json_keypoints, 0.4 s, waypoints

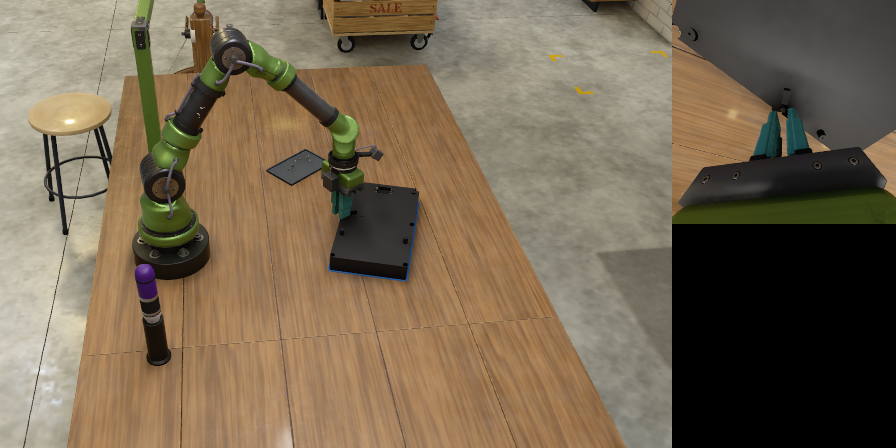R 393 51 821, 0 0 -100, 53 -85 0, 13. Camera 143 -1389 1902, 13 78 -61, 99 -14 3
{"arm": {"points": [393.1, 50.1, 941.0, 384.4, 64.6, 821.1, 402.0, 36.5, 821.0]}}

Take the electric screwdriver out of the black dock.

{"arm": {"points": [393.7, 51.0, 955.9, 383.6, 67.5, 835.9, 403.9, 35.2, 835.9]}}
